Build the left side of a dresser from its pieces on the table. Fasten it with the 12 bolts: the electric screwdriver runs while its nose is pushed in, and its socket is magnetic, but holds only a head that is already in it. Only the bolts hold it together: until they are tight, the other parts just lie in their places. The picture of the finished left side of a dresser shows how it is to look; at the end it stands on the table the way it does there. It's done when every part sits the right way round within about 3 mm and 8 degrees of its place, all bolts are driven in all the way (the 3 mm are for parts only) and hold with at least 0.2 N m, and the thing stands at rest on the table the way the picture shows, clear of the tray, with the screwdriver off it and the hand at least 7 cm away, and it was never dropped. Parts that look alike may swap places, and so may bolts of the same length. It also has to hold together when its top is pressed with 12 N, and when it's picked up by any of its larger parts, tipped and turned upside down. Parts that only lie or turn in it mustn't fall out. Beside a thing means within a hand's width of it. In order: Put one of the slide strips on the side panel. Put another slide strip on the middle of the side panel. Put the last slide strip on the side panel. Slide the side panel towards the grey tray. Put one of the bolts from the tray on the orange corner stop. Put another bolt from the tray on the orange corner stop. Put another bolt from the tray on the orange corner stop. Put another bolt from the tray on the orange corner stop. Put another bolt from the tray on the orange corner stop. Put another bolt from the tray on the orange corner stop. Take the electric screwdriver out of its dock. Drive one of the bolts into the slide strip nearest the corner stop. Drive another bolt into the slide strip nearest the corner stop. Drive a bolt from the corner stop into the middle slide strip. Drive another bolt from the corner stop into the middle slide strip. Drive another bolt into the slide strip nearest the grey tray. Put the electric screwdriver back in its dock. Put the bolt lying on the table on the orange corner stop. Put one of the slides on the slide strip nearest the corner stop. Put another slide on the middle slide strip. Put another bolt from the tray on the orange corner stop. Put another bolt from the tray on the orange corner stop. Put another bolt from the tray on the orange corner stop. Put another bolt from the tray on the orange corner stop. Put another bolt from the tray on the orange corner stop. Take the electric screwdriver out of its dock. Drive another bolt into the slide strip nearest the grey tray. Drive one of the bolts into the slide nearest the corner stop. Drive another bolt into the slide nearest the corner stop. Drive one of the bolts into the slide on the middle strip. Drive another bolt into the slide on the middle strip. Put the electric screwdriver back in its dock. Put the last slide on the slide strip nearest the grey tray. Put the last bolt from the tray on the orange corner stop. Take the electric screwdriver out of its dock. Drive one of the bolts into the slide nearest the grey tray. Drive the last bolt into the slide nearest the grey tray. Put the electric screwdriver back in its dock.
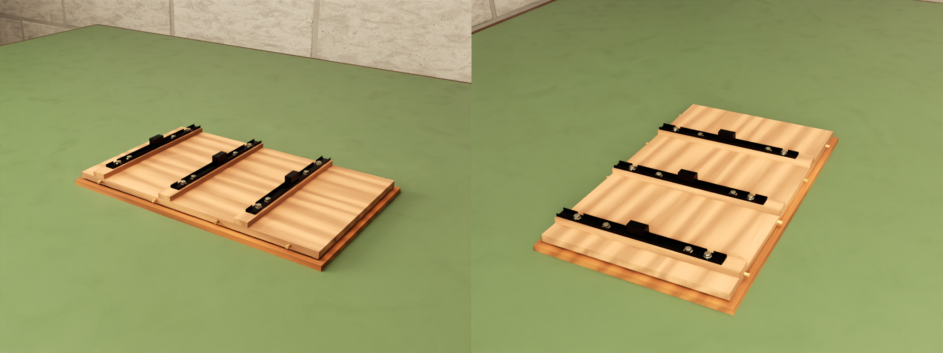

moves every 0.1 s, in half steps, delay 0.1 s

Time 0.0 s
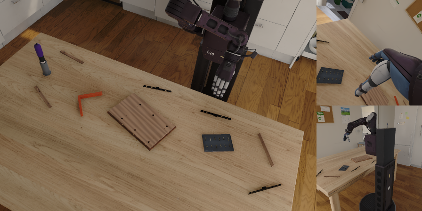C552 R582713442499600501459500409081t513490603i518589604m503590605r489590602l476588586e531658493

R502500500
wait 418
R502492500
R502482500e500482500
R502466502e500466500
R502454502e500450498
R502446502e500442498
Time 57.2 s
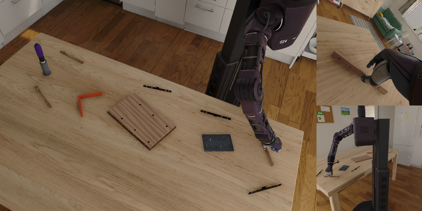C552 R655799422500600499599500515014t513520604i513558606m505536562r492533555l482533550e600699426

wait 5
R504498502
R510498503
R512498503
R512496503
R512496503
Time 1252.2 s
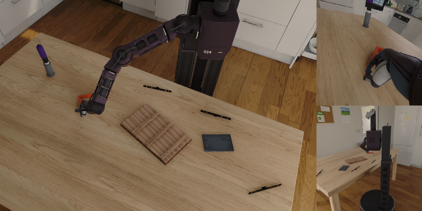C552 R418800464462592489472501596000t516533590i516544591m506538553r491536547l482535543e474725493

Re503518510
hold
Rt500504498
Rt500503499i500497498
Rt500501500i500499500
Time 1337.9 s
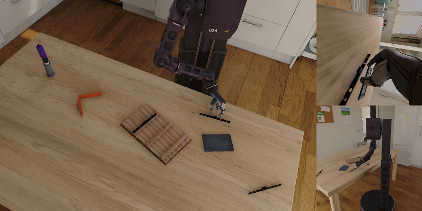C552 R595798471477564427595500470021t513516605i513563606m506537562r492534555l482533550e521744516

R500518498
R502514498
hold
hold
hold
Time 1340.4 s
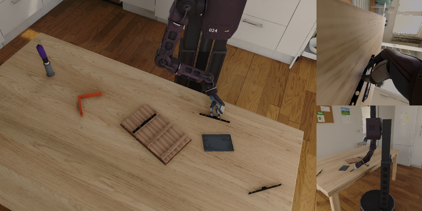C552 R595802470476564427595501470008t513524605i513553606m506537562r492534555l482533550e523744516

Rt501504499i501494498m500500499r500500499
Rm500500498r500500498l500501499
Rt500506499m500500497l501501498
Rt500505499r500500498
Rm500500498r500501498
Rl500500499
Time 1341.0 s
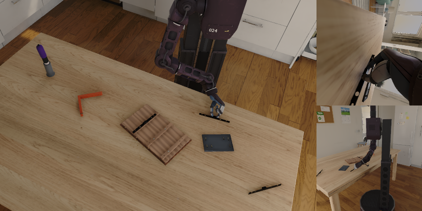C552 R595802470476564427595501470008t513524605i513551606m506537559r492534553l483534548e523744516

hold
hold
hold
Rm500500499
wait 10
Rt501505499
hold
hold
Ri500496499
hold
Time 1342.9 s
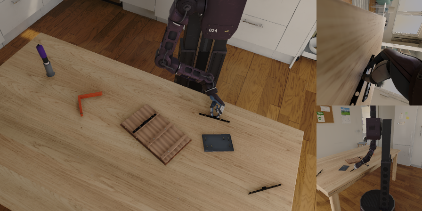C552 R595802470476564427595501470008t513524605i513551606m506537558r492535552l482534547e523744516

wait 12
R500496500
R500480500
R498464502504504498500t500505499
R494462502517518493500
R486474503529532488500
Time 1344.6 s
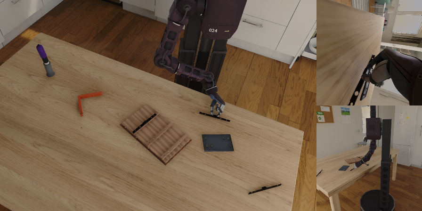C552 R595799471476565427595501469008t513524605i513551606m506537558r492535552l482534547e521744516

R482486503537542483500
R478492502538544479500
R476494502538546475500e493500510
R474494502536546473500
R476494502534546471500
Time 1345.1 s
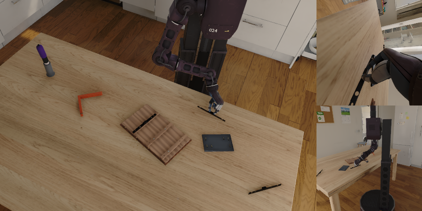C552 R590795472470586458580500441008t513524605i513551606m506537558r492535552l482534547e520744519

R476496504532546468500
R473498506529546466500
R472498504527546464500
R472498504523546462500
R471498506519546459500
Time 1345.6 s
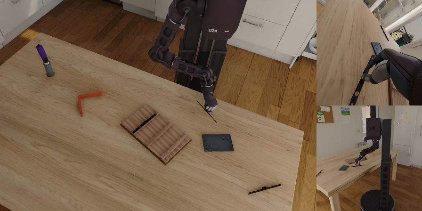C552 R584794474486599492552500415007t513524605i513551606m506537558r492535552l482534547e515743524

R471498508515546457500
R471498510513544457500
R471498510509544457500
R471500510505544458500
R475500510503540460500e488480555
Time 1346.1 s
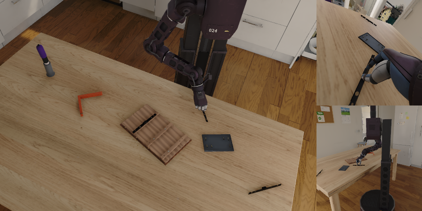C552 R578794476522597504517500401007t513524605i513551606m506537558r492535552l482534547e509739536

R481504509501534466500
R486512505500528472500
R490524503500520480500
R494530502499512490500
R500530502
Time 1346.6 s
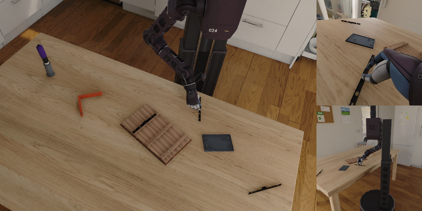C552 R574795478548588496490501401007t513524605i513551606m506537558r492535552l482534547e509735547

R502520500
R502510498500500500500
R500502498
hold
hold
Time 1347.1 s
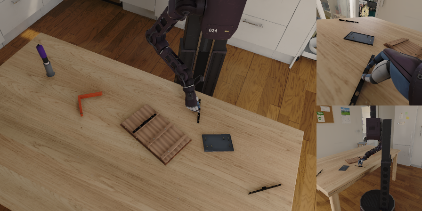C552 R573799478549587494487500401007t513524605i513551606m506537558r492535552l482534547e511736549

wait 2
R502502498
R502506498
R504508498
R502508498
hold
